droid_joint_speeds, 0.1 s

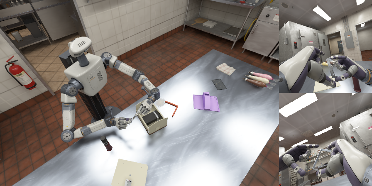R joints 21 44 -43 116 -78 -49 158, 587 -178 241, 87 49 7, 28 -60 75, 51, tips 15 1 125, 14 88 126, 6 45 63, -10 43 56, -21 42 51. L joints 67 10 -54 58 138 -57 -51, 606 -129 266, -31 -81 -50, -31 59 -75, 67, tips 15 9 124, 15 -103 125, 6 -43 74, -10 -40 66, -21 -39 60. Torso joints 605. Base. Camera 926 -538 1075, -37 55 -75, 86 50 -7

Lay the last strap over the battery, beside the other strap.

[0.00, 0.00, 0.00, 0.00, 0.00, 0.00, 0.00, 0.63, 0.000, 0.000, 0.000, 0.000, 0.000, 0.000, 0.000, 0.000, 0.000, 0.000, 0.000, 0.000, 0.000, 0.000, 0.000, 0.00, -0.06, 0.02, -0.08, 0.01, -0.07, -0.08, 0.30, 0.000, 0.000, 0.000, 0.000, 0.000, 0.000, 0.000, 0.000, 0.000, 0.000, 0.000, 0.000, 0.000, 0.000, 0.000, 0.000, 0.000, 0.000, 0.00]
